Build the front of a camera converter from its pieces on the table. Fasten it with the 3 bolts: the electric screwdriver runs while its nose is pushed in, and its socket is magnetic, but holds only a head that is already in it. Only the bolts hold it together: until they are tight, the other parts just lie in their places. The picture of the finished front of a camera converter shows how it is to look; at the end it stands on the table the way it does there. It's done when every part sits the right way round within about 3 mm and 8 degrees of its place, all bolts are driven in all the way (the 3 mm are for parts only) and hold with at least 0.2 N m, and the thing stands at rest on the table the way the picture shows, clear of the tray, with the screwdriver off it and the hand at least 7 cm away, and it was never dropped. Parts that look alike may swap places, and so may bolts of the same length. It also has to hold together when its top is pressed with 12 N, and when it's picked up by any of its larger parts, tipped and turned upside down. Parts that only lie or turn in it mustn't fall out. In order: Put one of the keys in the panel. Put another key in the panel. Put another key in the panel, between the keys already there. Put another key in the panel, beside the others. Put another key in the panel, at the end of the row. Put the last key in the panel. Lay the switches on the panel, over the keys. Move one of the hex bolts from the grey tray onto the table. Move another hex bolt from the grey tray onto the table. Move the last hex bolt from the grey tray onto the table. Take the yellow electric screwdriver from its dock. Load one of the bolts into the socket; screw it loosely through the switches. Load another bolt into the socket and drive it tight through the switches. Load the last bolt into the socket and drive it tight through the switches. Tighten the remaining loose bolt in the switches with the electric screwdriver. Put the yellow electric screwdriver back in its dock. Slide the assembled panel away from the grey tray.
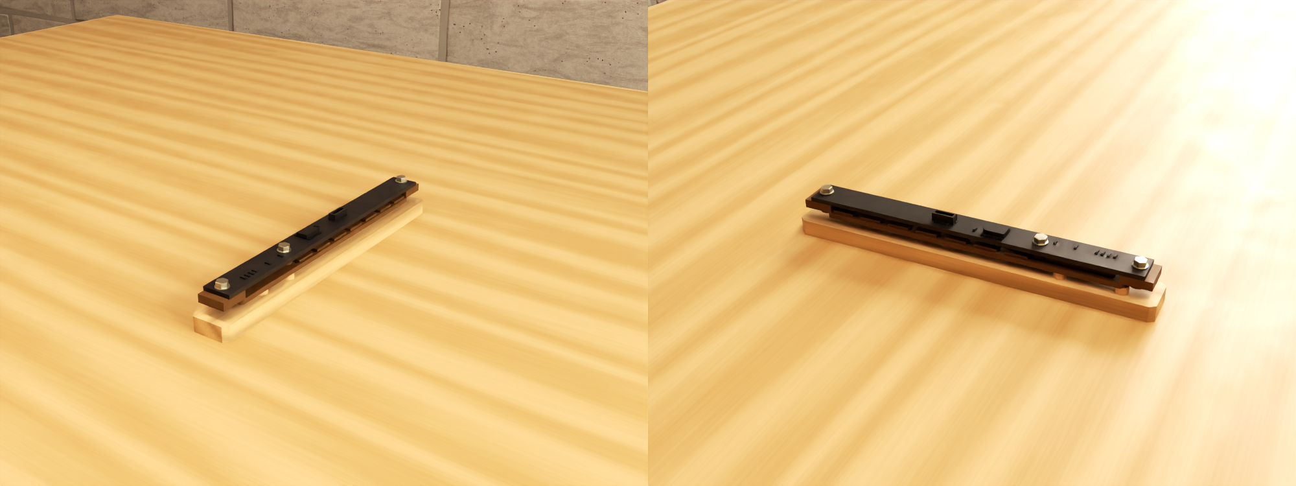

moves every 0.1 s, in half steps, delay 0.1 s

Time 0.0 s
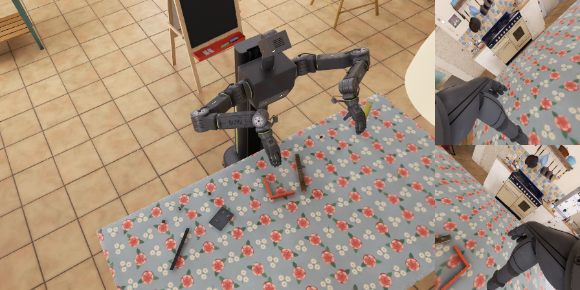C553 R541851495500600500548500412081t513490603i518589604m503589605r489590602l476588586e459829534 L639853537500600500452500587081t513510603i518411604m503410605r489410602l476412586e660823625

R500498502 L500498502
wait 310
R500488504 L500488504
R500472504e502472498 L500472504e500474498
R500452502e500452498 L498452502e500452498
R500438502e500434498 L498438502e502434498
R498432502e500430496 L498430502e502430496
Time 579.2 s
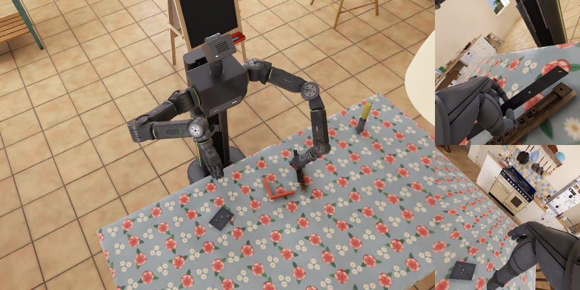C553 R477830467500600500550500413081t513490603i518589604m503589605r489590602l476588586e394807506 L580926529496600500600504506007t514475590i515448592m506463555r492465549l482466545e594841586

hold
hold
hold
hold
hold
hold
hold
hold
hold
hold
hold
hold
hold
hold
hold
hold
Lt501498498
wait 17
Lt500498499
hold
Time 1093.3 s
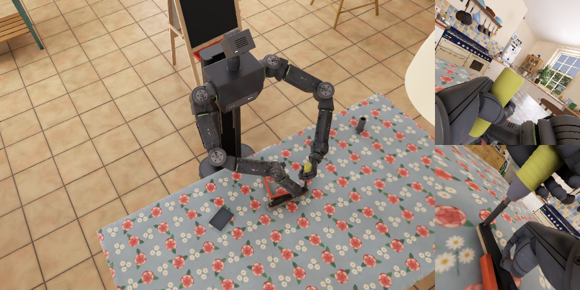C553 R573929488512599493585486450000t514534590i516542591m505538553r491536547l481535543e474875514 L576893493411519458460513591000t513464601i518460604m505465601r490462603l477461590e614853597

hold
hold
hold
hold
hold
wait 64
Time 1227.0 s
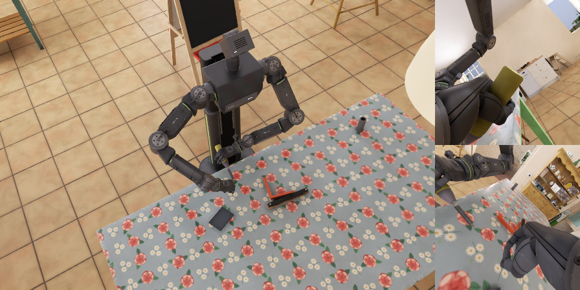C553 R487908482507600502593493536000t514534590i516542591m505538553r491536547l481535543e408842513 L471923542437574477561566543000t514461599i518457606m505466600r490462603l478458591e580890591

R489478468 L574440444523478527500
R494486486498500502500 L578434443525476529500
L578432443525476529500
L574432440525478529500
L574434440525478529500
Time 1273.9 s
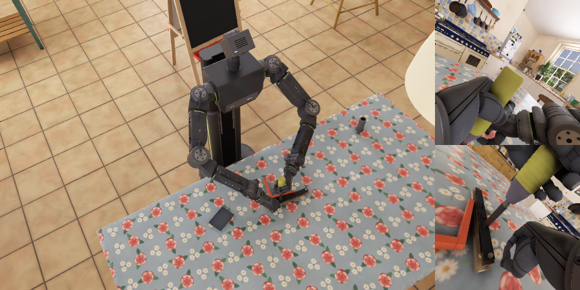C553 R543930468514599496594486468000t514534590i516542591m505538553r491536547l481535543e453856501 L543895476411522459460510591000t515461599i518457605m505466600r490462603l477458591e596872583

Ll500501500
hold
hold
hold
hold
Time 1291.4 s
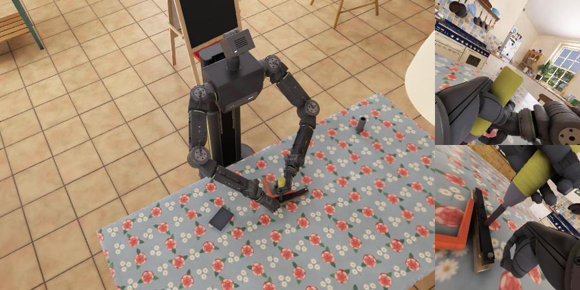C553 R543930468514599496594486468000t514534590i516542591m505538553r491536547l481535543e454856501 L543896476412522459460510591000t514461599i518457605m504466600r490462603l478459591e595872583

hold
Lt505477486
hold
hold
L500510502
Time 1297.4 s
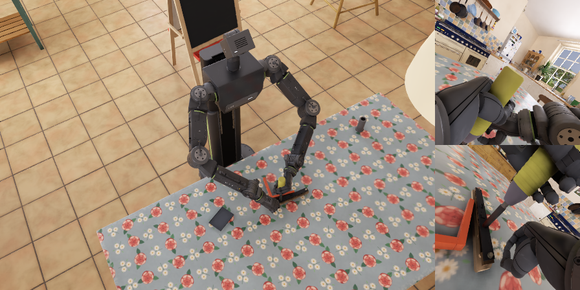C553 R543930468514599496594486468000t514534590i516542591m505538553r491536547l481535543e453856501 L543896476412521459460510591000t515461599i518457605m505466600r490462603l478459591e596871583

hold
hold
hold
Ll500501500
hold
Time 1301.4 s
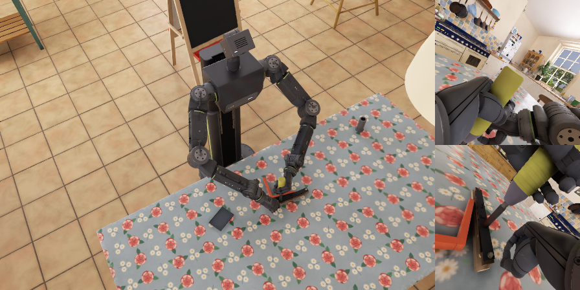C553 R543930468514599496594486468000t514534590i516542591m505538553r491536547l481535543e453856501 L543896476412521459460510591000t515461599i518457606m505466600r490462603l478458591e596871583

hold
hold
hold
hold
hold
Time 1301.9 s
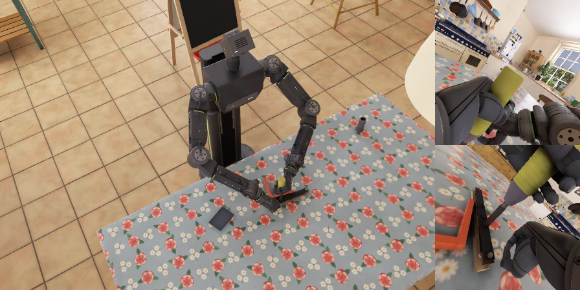C553 R543930468514599496594486468000t514534590i516542591m505538553r491536547l481535543e453856501 L543896476412521459460510591000t515461599i518457606m505466600r490462603l478458591e596871583

hold
hold
hold
hold
Lt503477487
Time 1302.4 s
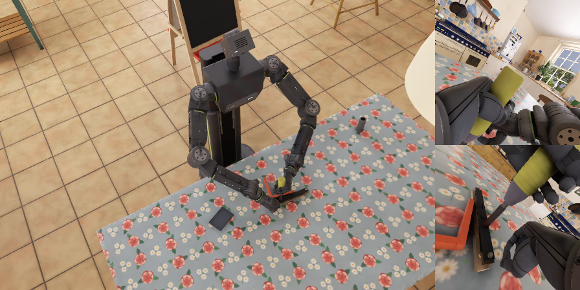C553 R543930468514599496594486468000t514534590i516542591m505538553r491536547l481535543e453856501 L543896476412521459460510591000t515461599i518457606m505466600r490462603l478458591e596871583

hold
hold
L500500502
L504498504498500504500
L516496511494500514500
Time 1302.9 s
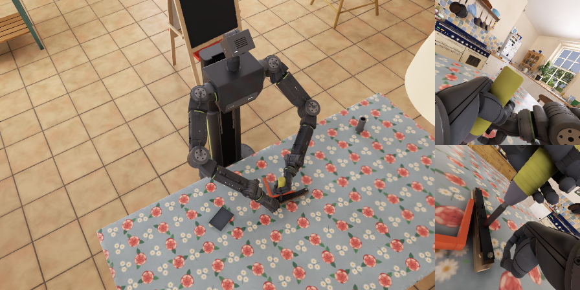C553 R543930468514599496594486468000t514534590i516542591m505538553r491536547l481535543e453856501 L543896476412521459460510591000t515461599i518457606m504466600r490462603l478458591e596871583

L527494517491500522500
L535492519489500528500
L537494519487500528500
L537496517487500530500
L535498517487500528500
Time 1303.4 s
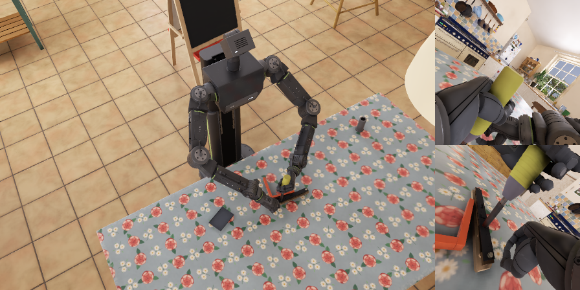C553 R543930468514599496594486468000t514534590i516542591m505538553r491536547l481535543e453856501 L548894478410506458458510590000t514461599i518457606m504466600r490462603l478458591e597873586

L537500517487500530500
L539502519487500530500e490510500
L541504519487500530500
L535504517489500526500
L522502513
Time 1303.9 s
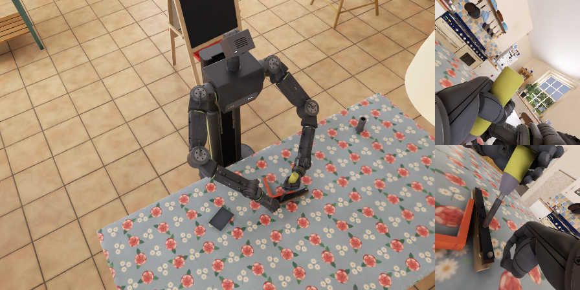C553 R543930468514599496594486468000t514534590i516542591m505538553r491536547l481535543e453856501 L557893481411482459457509590000t515461599i518457606m504466600r490462603l478458591e595875587

L510496508
L502492506
L500488504
hold
hold
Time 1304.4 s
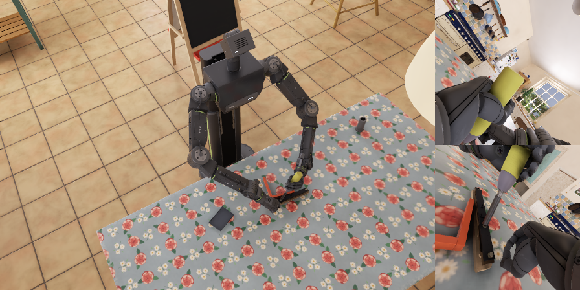C553 R543930468514599496594486468000t514534590i516542591m505538553r491536547l481535543e453856501 L560892482412475459456508589000t514461599i518457606m504466600r490462603l478458591e595876588

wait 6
L498496502500500500500
hold
hold
L500498502
hold
hold
hold
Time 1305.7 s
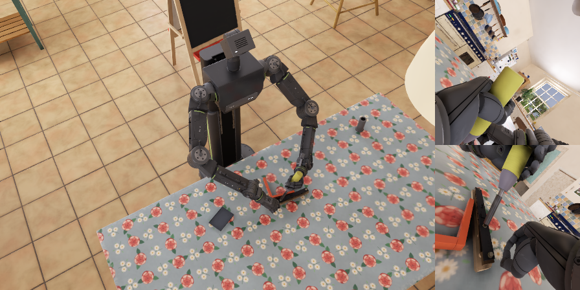C553 R543930468514599496594486468000t514534590i516542591m505538553r491536547l481535543e453856501 L560892482412474459456508589000t514461599i518457606m504466600r490462603l478459591e595876588

Ll501502499
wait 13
Li497525486
hold
hold
hold
hold
hold
hold
hold
hold
hold
Lt504477487
hold
Ll501501500
hold
hold
hold
hold
hold
hold
hold
hold
hold
Ll502502499
hold
hold
Ll501501499
hold
hold
hold
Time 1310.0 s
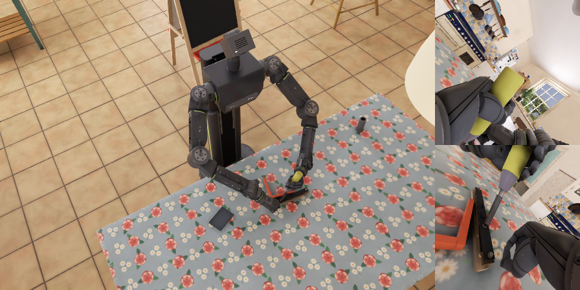C553 R543930468514599496594486468000t514534590i516542591m505538553r491536547l481535543e453856501 L560892482412474459456508589000t515461599i518457606m504467600r490462603l478459590e595876588

Li497525486l501500500
hold
Ll500499500
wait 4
Lt505477487
hold
hold
Ll499500500
hold
hold
hold
Ll501501500
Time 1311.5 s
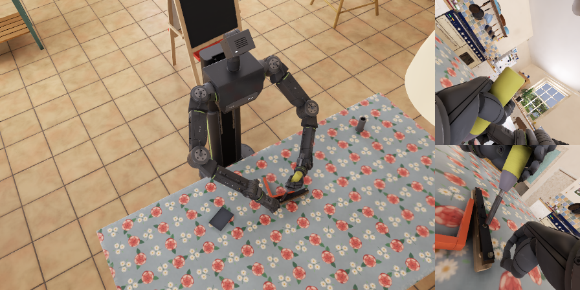C553 R543930468514599496594486468000t514534590i516542591m505538553r491536547l481535543e453856501 L560892482412474459456508589000t515461599i518457606m504467600r490462603l478457591e595876588

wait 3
R496490502 L502488504
R488480498500502500500 L506470506
R470472493500506500500 L500452506500500496500
R446472486500512500500 L484438501504500488500
R431482480500516500500 L456444489509500478500
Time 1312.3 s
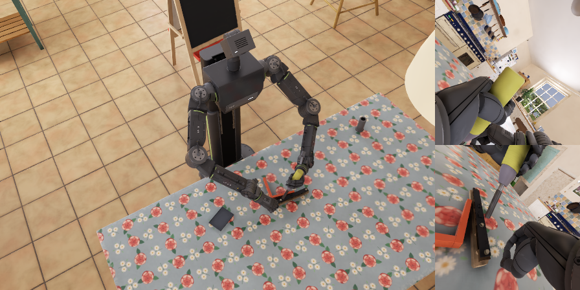C553 R540927467513599496593486466000t514534590i516542591m505538553r491536547l481535543e451855501 L560887483412475459456508589000t515461599i518457606m504467600r490462603l478457591e597875589

R427496478500516500500 L423462475513500468500
R442510484500512500500 L395482465515500460500
R466522493 L383492460517500457500
R486522500 L389506462517500461500
L409522467515500468500
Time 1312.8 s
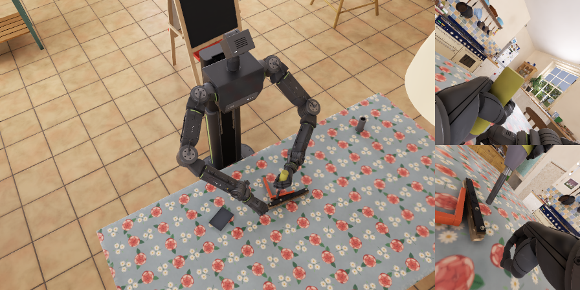C553 R528928463513599495590486458000t514534590i516542591m505538553r491536547l481535543e440854502 L541882476409502458458510590000t515461600i518457606m504467600r490462603l478457591e596873586

L437536476511500478500l499500500
L465542483
L484534491502498494500
L496518498l501501500
hold
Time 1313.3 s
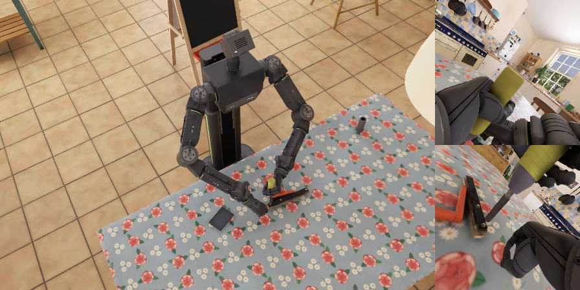C553 R528930463513599494590486458000t514534590i516542591m505538553r491536547l481535543e441855502 L530890471411516458459510591000t515461600i518457606m504467600r490462603l477457591e588875579

L500498504500500498500
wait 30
Ll500501500
hold
hold
hold
Ll501502499
hold
hold
Lt505477486l500501500
hold
hold
Ll501501500
hold
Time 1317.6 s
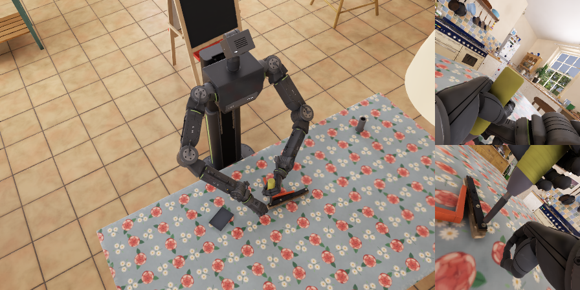C553 R528929463513599494590486458000t514534590i516542591m505538553r491536547l481535543e441855502 L530891471411516458459510591000t515461599i518457606m504467600r490462603l477458591e587876579

hold
Ll501502499
hold
hold
hold
hold
hold
hold
hold
hold
hold
hold
hold
hold
hold
hold
hold
hold
Ll501500500
hold
hold
hold
hold
hold
hold
Lt505477487
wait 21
Ll500501500
hold
hold
hold
hold
Ll501502499
hold
hold
hold
Li497526485l501500500
hold
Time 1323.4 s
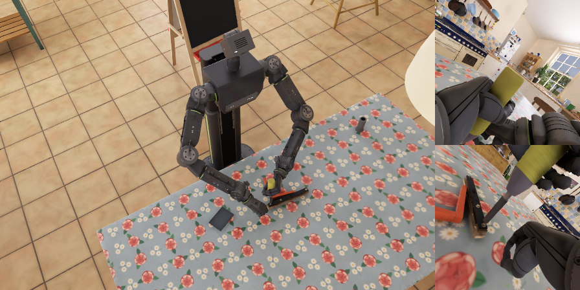C553 R528929463513599494590486458000t514534590i516542591m505538553r491536547l481535543e441855502 L530891471411516458459510591000t515461600i518457606m504467600r490462603l478459591e587876579

hold
hold
hold
hold
hold
hold
hold
hold
hold
hold
hold
hold
hold
hold
hold
Lt505477486
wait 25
Ll500501500
hold
hold
hold
hold
hold
Ll501502499
Li497526485
hold
Ll501501500
Ll501500500
hold
hold
hold
hold
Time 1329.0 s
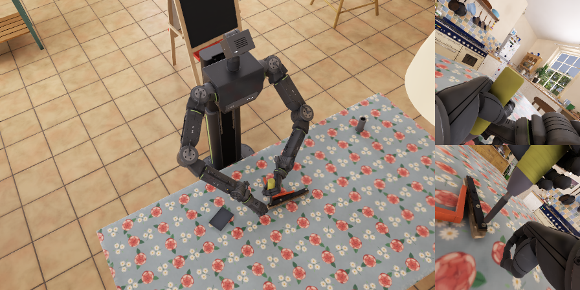C553 R528929463513599494590486458000t514534590i516542591m505538553r491536547l481535543e441855502 L530891471411516458459510591000t515461599i518457606m504467600r490462603l478458591e587876579

Lt506477487
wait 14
Lt506477486
hold
hold
hold
L500498502
L498502500
L498504500
L500506502
L502504504l500501500
L502504504
L502504504
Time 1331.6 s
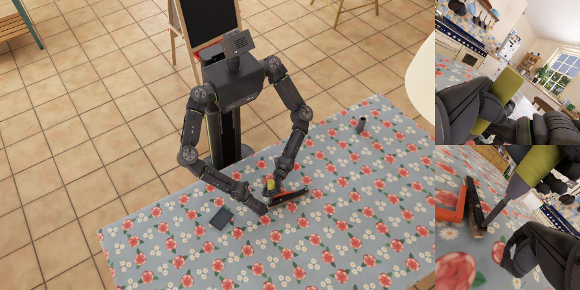C553 R528929463513599494590486458000t514534590i516542591m505538553r491536547l481535543e441855502 L530892470411516458459510591000t515461599i518457606m504467600r490462603l478458591e586876578

L500506504
L500504504
hold
hold
hold
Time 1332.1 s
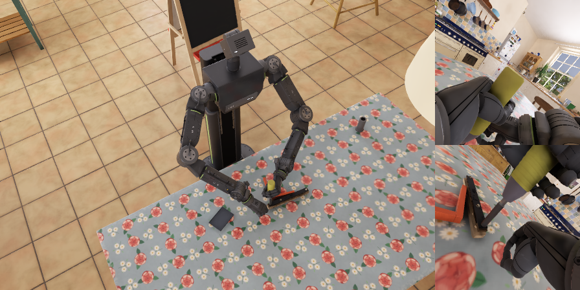C553 R528929463513599494590486458000t514534590i516542591m505538553r491536547l481535543e441855502 L530894470411516458459510591000t515461599i518457606m504467600r490462603l477458591e586876578

hold
hold
Ll501502499
hold
Lt505477487
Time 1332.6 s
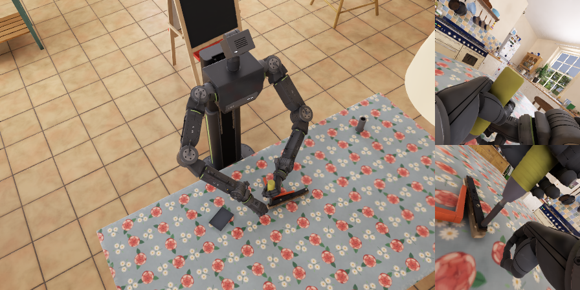C553 R528929463513599494590486458000t514534590i516542591m505538553r491536547l481535543e441855502 L530894470411516458459510591000t515461599i518457606m504467600r490462603l477458591e586876578

Ll501500500
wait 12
Lt506477486
hold
hold
hold
hold
Ll500501500
hold
hold
hold
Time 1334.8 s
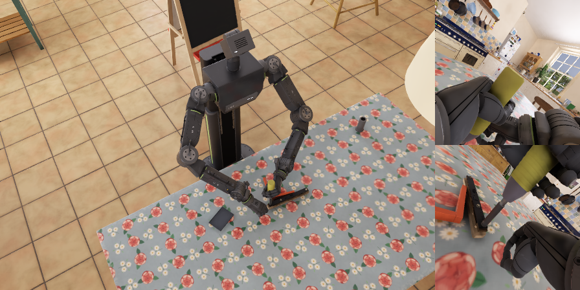C553 R528929463513599494590486458000t514534590i516542591m505538553r491536547l481535543e441855502 L530894470411516458459510591000t515461599i518457606m504467600r490462603l477458591e586876578

hold
Ll501502499
hold
hold
hold
Ll501500500
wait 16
Ll499500500
hold
Ll500501500
hold
hold
hold
Ll501502499
hold
Lt505477487
Ll501501500
Ll501500500
hold
hold
hold
hold
hold
hold
hold
hold
hold
L500498504
L500504504l500501500
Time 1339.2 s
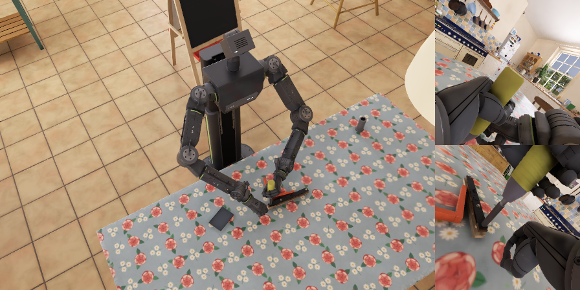C553 R528929463513599494590486458000t514534590i516542591m505538553r491536547l481535543e441855502 L530894470411516458459510591000t515461600i518457606m504467600r490462603l478458591e586876578

L500508504t506477486
L500512504
L502516504
L502518502
L502516502
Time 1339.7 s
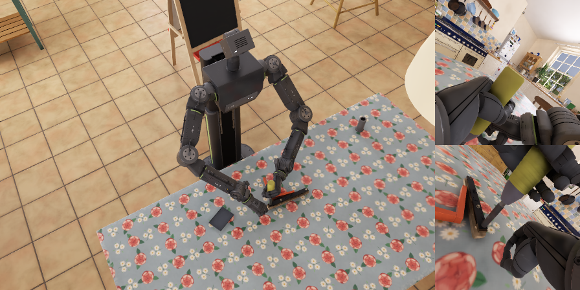C553 R528929463513599494590486458000t514534590i516542591m505538553r491536547l481535543e441855502 L530895471411517458459511591000t515461599i518457606m504467600r490462603l478458591e586876578

L500518502
L500520502
L500522502
Lt502476485i497524487l499501500
L500522502
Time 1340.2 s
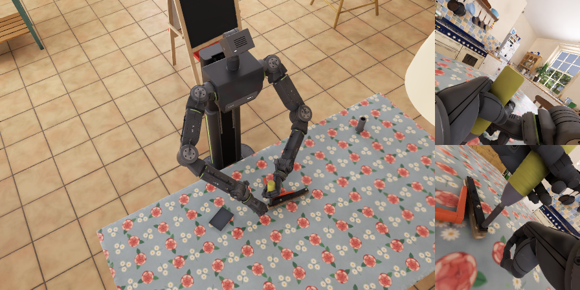C553 R528929463513599494590486458000t514534590i516542591m505538553r491536547l481535543e441855502 L530896471411518458460511591000t516461599i518457606m504467600r490462603l478458591e585876577

L502522502
L502524504
hold
hold
hold
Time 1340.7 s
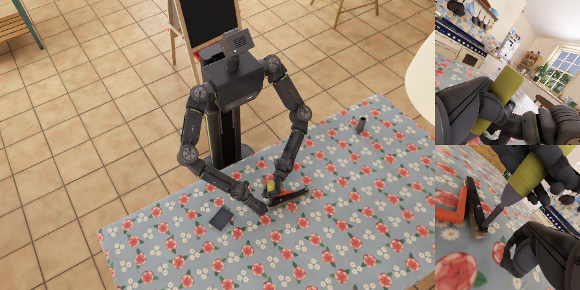C553 R528929463513599494590486458000t514534590i516542591m505538553r491536547l481535543e441855502 L530896471411519458460511591000t515460599i518457606m504467600r490462603l478457592e585876577

hold
hold
hold
L500522502
hold
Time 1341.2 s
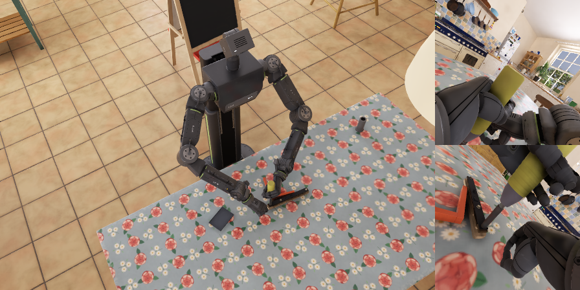C553 R528929463513599494590486458000t514534590i516542591m505538553r491536547l481535543e441855502 L530896471411519458460511591000t515460599i518457606m504467600r490462603l478457592e585876577

L500524502
hold
L500522504
hold
L502524506
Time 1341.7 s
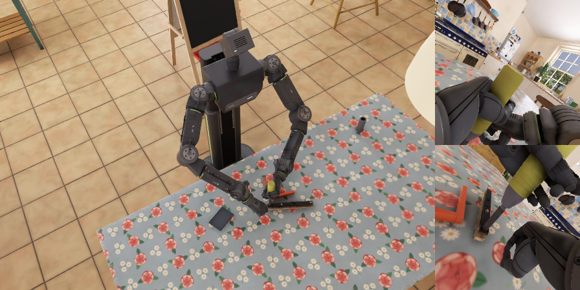C553 R528929463513599494590486458000t514534590i516542591m505538553r491536547l481535543e441855502 L530897470411519458459511591000t515460599i518457606m504467600r490462603l478457592e585876577

hold
hold
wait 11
L502520504
L502512504
L502506504
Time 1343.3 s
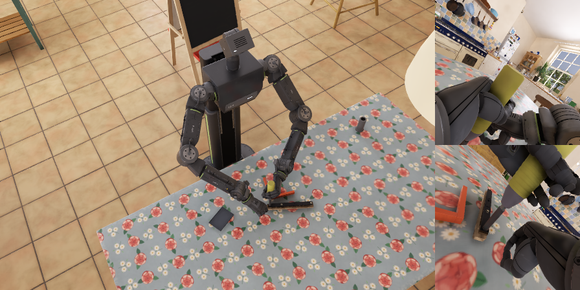C553 R528929463513599494590486458000t514534590i516542591m505538553r491536547l481535543e441855502 L530897470411519458460512591000t515460599i518457606m504467600r490462603l478456592e585876577

L502502504
L502500504
L502498506
hold
R500500504 L500502506l501503499
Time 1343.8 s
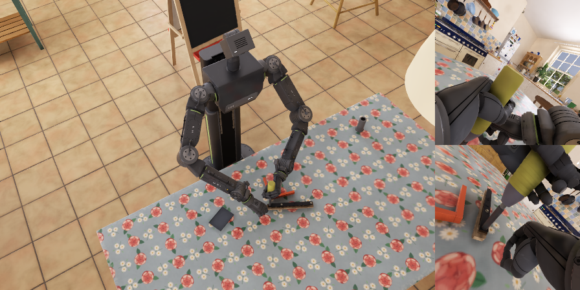C553 R528929463513599494590486458000t514534590i516542591m505538553r491536547l481535543e441855502 L530896470411517458460511591000t515460599i518457606m504467600r490462603l477457592e586876577

hold
hold
Ll501502499
hold
hold
Ll500501500
hold
hold
hold
Ll501502499
hold
hold
hold
Ll500501500
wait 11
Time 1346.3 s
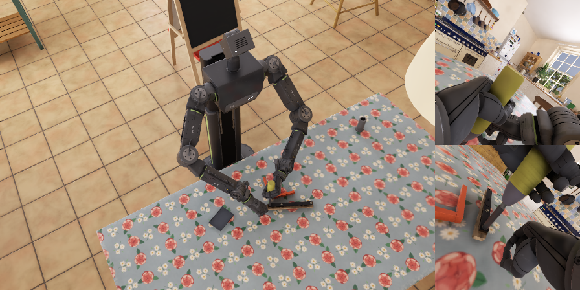C553 R528930463513599494590486458000t514534590i516542591m505538553r491536547l481535543e441855502 L530895470411517458459511591000t515460599i518457606m504467600r490462603l478456592e585876578

hold
hold
Ll501502499
hold
hold
